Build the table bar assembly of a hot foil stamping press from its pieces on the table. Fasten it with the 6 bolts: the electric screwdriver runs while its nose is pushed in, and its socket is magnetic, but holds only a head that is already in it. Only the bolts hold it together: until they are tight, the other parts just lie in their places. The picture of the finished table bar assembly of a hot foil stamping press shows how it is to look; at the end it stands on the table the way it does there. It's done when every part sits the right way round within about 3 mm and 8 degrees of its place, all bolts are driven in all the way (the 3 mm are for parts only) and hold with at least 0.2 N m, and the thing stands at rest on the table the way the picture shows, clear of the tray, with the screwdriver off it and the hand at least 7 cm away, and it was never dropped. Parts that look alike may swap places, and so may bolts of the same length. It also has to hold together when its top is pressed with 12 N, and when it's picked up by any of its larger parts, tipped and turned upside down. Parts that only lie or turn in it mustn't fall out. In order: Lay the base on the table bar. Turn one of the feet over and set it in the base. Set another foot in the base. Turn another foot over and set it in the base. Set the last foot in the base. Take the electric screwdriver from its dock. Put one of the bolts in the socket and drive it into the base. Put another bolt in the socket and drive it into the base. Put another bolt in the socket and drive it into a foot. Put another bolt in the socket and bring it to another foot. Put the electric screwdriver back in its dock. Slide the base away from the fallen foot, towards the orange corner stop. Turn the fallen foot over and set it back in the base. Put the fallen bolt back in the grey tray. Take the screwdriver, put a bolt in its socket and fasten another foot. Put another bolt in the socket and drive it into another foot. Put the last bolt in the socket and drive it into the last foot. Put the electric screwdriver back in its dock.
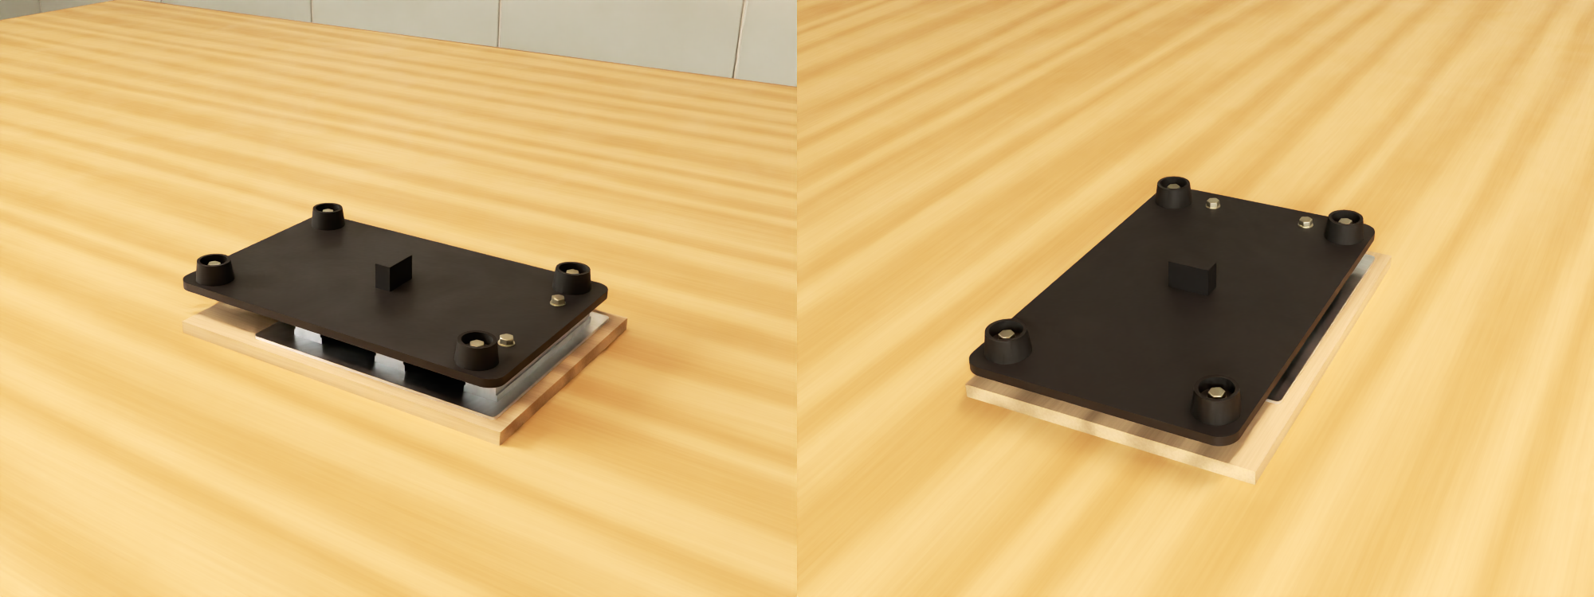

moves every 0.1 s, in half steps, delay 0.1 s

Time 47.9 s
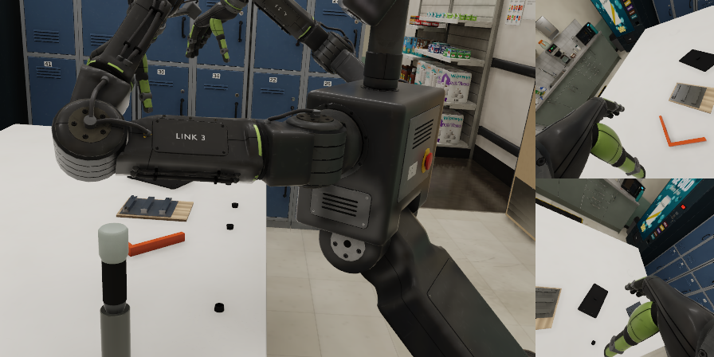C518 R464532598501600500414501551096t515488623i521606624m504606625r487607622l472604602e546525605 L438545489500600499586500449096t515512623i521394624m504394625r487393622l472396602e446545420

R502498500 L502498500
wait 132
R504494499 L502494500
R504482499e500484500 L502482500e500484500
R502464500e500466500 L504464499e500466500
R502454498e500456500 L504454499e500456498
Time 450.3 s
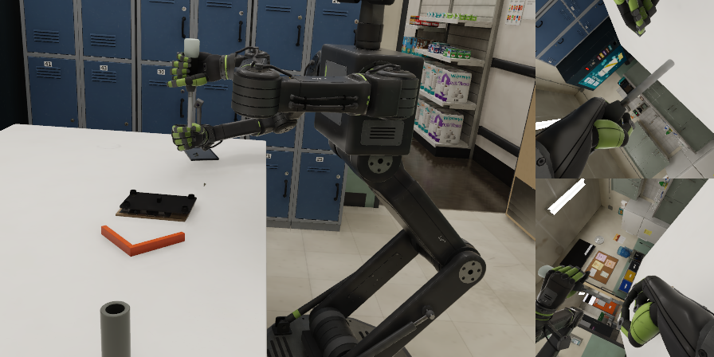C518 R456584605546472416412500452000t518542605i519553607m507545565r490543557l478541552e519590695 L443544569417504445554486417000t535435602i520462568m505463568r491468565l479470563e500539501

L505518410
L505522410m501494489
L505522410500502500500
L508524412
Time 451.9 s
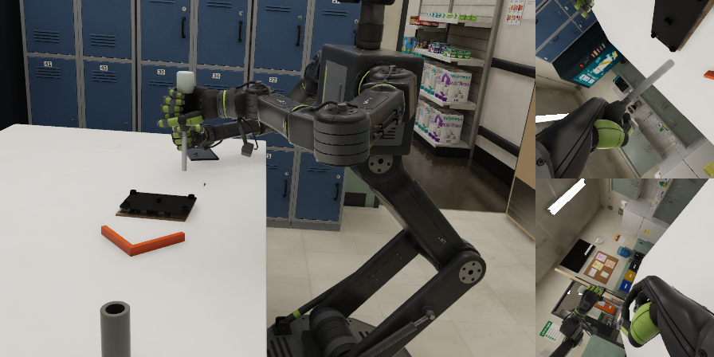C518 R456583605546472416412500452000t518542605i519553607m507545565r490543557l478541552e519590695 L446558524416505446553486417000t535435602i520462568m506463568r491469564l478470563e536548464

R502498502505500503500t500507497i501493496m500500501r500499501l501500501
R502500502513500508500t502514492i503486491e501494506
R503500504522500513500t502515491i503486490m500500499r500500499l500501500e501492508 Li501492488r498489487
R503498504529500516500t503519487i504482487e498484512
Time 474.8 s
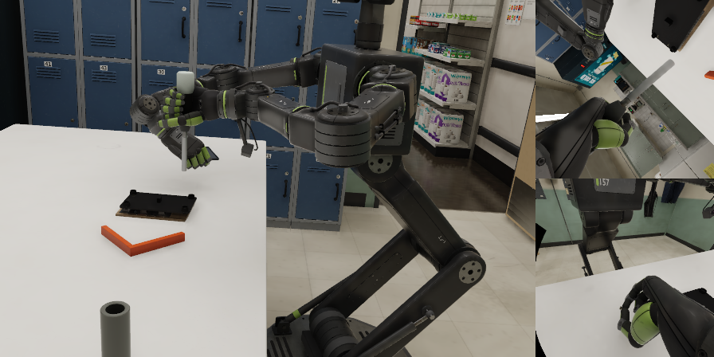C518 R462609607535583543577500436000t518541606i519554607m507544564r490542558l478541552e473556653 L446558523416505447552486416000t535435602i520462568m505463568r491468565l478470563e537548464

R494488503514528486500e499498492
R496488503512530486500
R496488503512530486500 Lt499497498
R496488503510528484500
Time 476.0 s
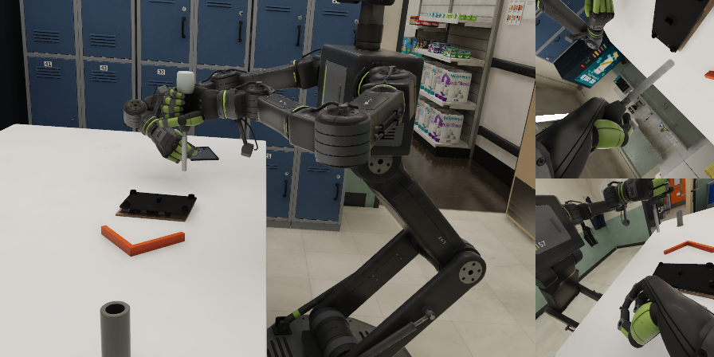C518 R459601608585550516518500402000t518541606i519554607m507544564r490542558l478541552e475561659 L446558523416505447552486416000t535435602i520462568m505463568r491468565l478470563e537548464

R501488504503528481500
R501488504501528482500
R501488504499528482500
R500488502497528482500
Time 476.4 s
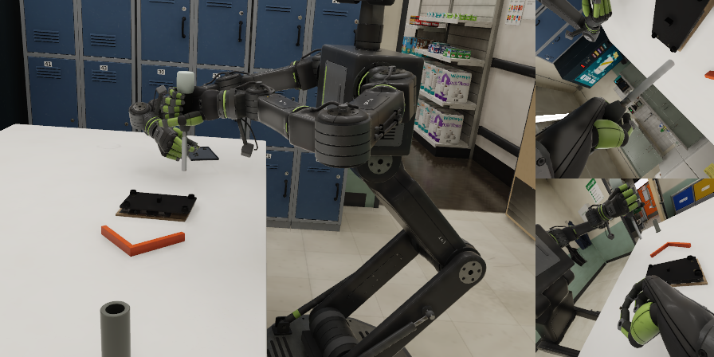C518 R459598607592539499499500400000t518541606i519554607m507544564r490542558l478541552e477563665 L446558524416505447552486416000t535435602i520462568m505463568r491468565l478470563e537548464

R500486502497528482500e521522533
R499486504498528484500
R499486504496528484500e527526536
R498486502495528482500e531532536
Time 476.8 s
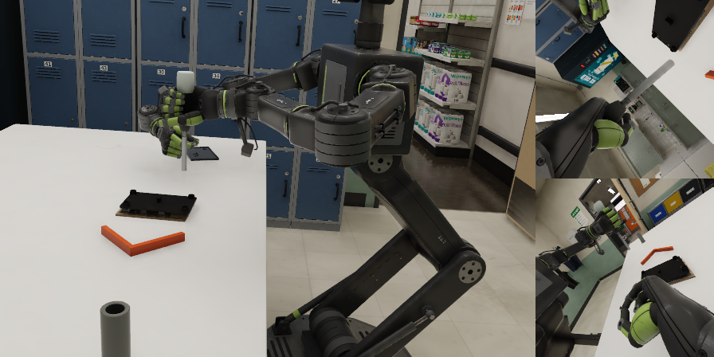C518 R459595607594526479478500402000t518541606i519554607m507544564r490542558l478541552e482567674 L446557524416505447553486416000t535435602i520462568m505463568r491468565l478470563e537548464

R500486502495528482500
R500486502493526483500e535528533
R500486502492526483500 L502490502
R502488500492526485500e538530529 L499476504
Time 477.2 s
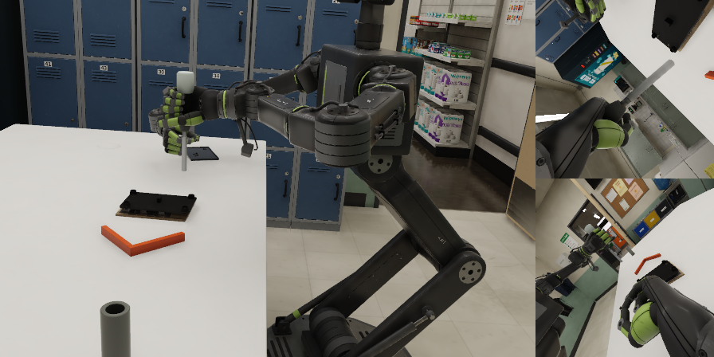C518 R458592607590513459459500409000t518541606i519554607m507544564r490542558l478541552e490573682 L446558524416505447552486416000t535435602i520462568m505463568r491468565l478470563e537548464

R502488502492524487500 L496464513i502493487
R502492502492522489500e537528519 L493462533
R500492500492520489500 L492464554500498498500t499496497
R502492500493518491500e532528512 L494462570
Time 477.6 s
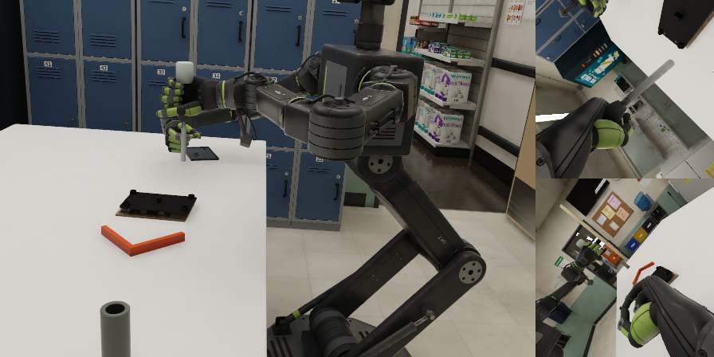C518 R458589606582501443443500418000t518541606i519554607m507544564r490542558l478541552e498579687 L445552527416505447552486416000t535435602i520462568m505463568r491468565l478470563e533545466

R502492502493518491500e534530509 L496462583
R502492502493516491500e533528507 L497462591r498489487
R502492500493516493500e531526504 L495464594502498500500i501493487
R502494500493516493500e531526504 L495470592
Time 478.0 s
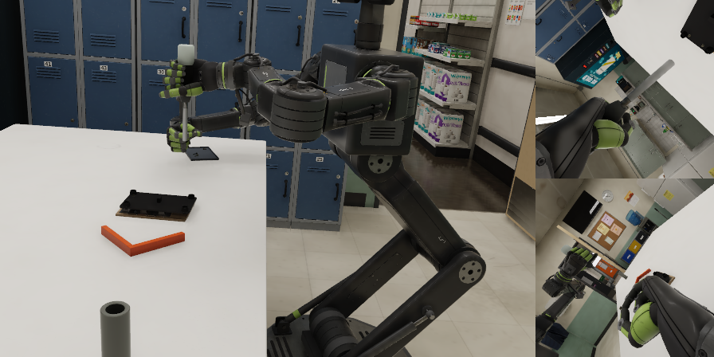C518 R457588606572491431431500427000t518541606i519554607m507544564r490542558l478541552e507586690 L443543547416505446553486417000t535435602i520462568m505463568r491468565l478470563e512540483

R502492500493516493500e533524501 L496474587
R504492499491516493500 L499478589r499489487
R504490497491516493500e531522502 L497482591
R502490498493516493500e530526498 L495488594500498500500
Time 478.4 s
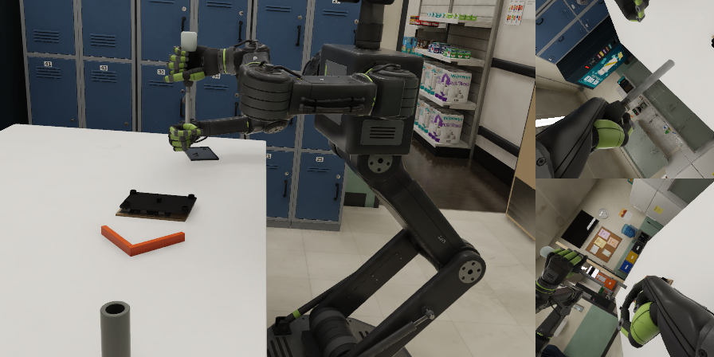C518 R457586606564484425424500435000t518541606i519554607m507544564r490542558l478541552e512589691 L442539565417505445554486417000t535435602i520462568m505463568r491468565l478470563e502537497

R502490498493516493500e531528492 L495492592
R502492498491516493500e535530487 L499498591502500500500
R503492495491516495500e532530485 L502504583e482494583
R503492495493514495500 L503516566e491482566
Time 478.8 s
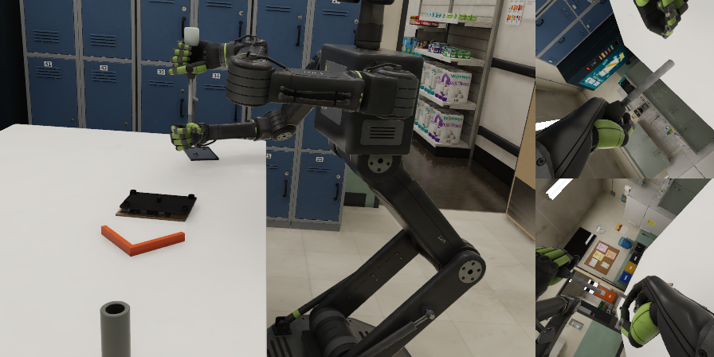C518 R456585606553476419416500445000t518541606i519554607m507544564r490542558l478541552e519595689 L441538586417505444555486418000t535435602i520462568m505463568r491468564l478470563e495535518

R502492498493510497500e521518491 L502524544
L501526522t499497498
L501522506
L502514498
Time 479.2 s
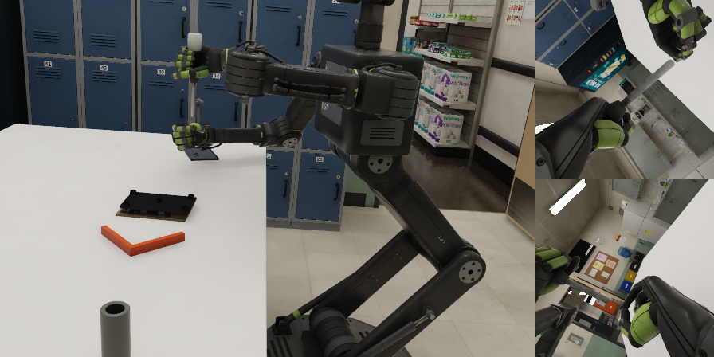C518 R456583605546471416413500452000t518541606i519554607m507544564r490542558l478541552e524599687 L441542597417504444555487418000t535435602i520462568m505463568r491468564l478470563e493534529

hold
hold
L504496499
R504498499
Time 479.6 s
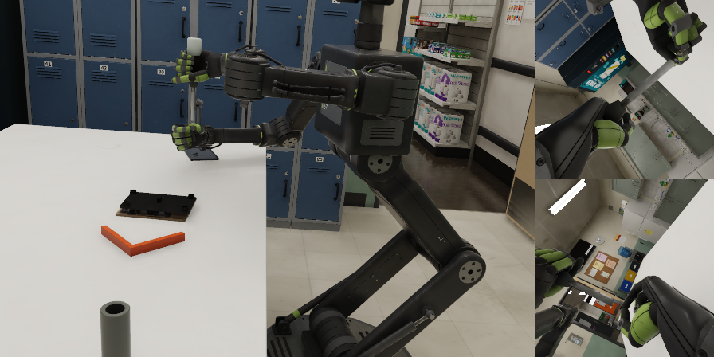C518 R456583605547471416413500451000t518541606i519554607m507544564r490542558l478541552e524599687 L441545597417505444555486418000t535435602i520462568m505463568r491468564l478470563e493535529

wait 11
Rt500503498 L504500499
L506506499
L506506501r499489488
hold
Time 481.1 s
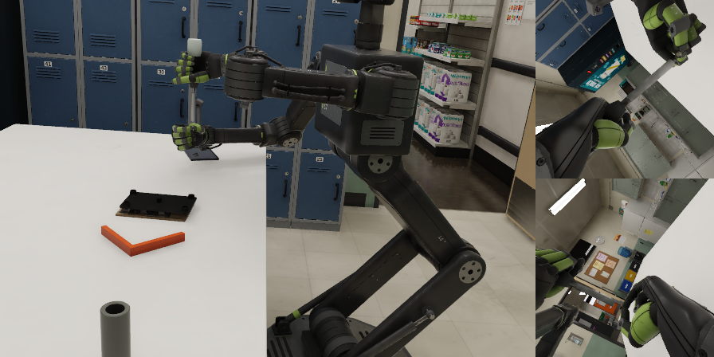C518 R456583605547471416413500451000t518541606i519554607m507544564r490542558l478541552e524599687 L441546597417505444555486417000t535435602i520462568m505463568r491468564l478470563e493536529

R502496498 Li501493487
hold
hold
hold
hold
Lm501494488
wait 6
Lt498497498m500494488
hold
hold
L504500497
L504506497
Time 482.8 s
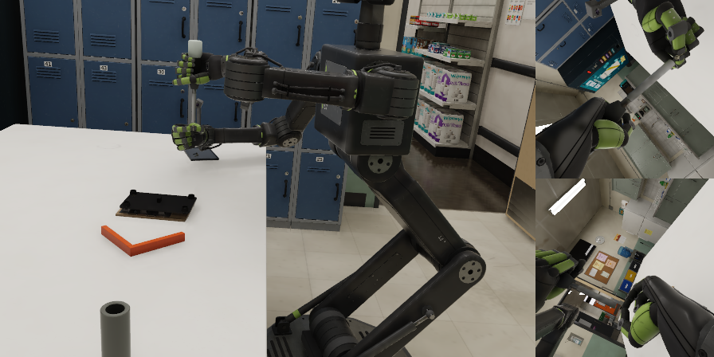C518 R456583605547471416413500451000t518541606i519554607m507544564r490542558l478541552e524599687 L441546597417505444555486417000t534435602i520462568m506463568r491468565l478470563e493536530

L504508497
L502504498
L502502498
L504500499t499497498
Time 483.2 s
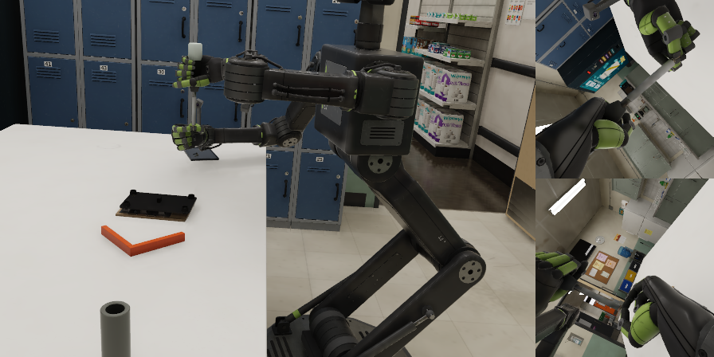C518 R456583605547471416413500451000t518541606i519554607m507544564r490542558l478541552e524599687 L441548597417505444555486417000t534435602i520462568m506463568r491468565l478470563e493537529

hold
L502496502500500500500
hold
L500496498
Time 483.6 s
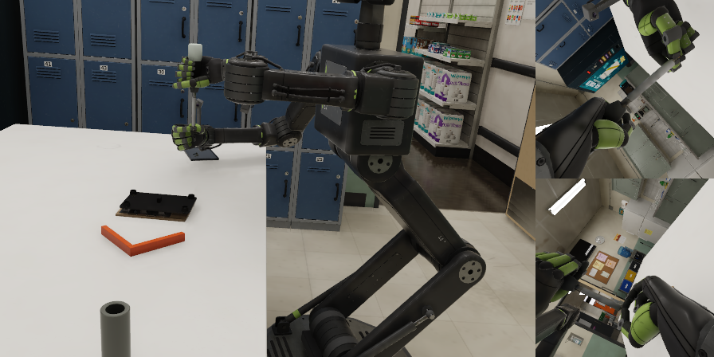C518 R456583605547471416413500451000t517541606i519554607m507544564r490542558l478541552e524599687 L441549598417504444555486418000t534435602i520462568m506463568r491468565l478470563e493537530

hold
Ri500497499 L503496495m500494489
hold
L506498497
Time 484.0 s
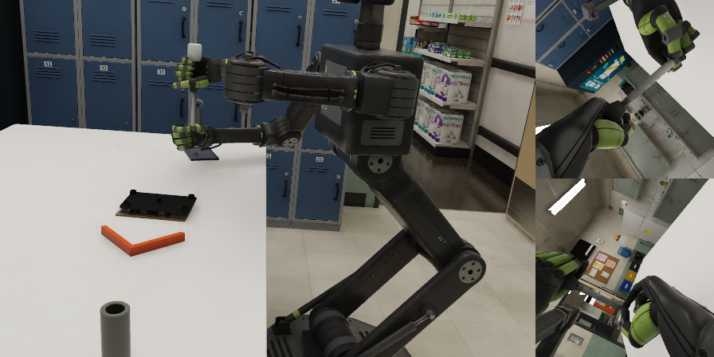C518 R456583605547471416413500451000t517541606i519554607m507544564r490542558l478541552e524599687 L441548597417504444555486418000t534435602i520462568m506463568r491468565l478470563e493537530

hold
L504496499
L504496501
hold
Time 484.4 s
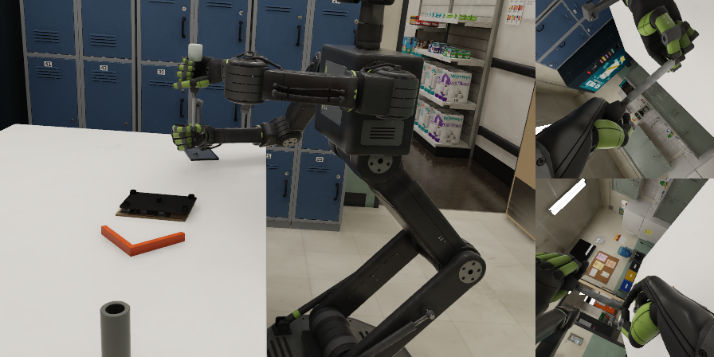C518 R456583605547471416413500451000t517541606i519554608m507544564r490542558l478541552e524599687 L441549597417504444555486418000t534435602i520462568m505463568r491468565l478470563e493537530

Ll500489486
hold
hold
Lt500497498
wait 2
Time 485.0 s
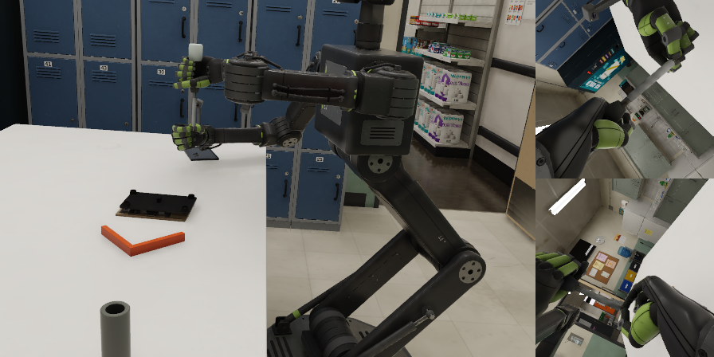C518 R456583605547471416413500451000t517541606i519553608m507544564r490542558l478541552e524599687 L442548598417504444555486418000t535435602i520462568m505463568r491468565l479470563e493537530

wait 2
Ll499489486
L502498498
L500498498502498500500
L499498496
L499498496
Lt499496498
